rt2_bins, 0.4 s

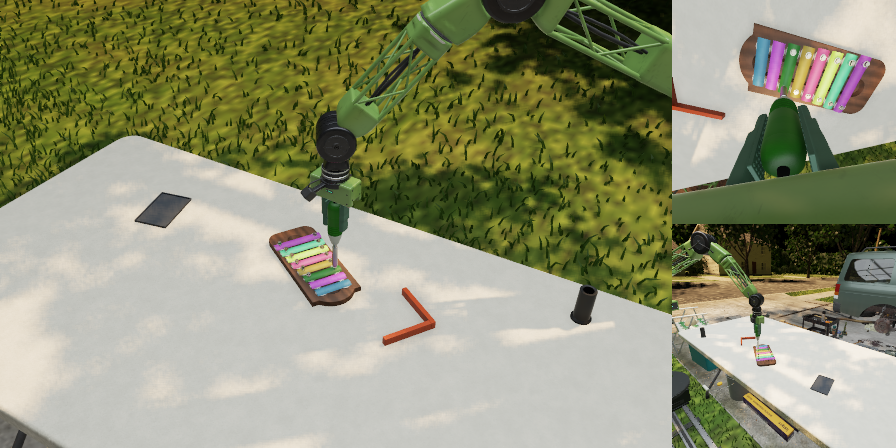R 990 161 150, 0 0 -100, 89 -45 0, 35. Base. Camera 813 1473 1123, 11 -80 -59, -99 -14 1

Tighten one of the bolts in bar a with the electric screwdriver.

0 127 128 126 129 127 129 205 128 128 128
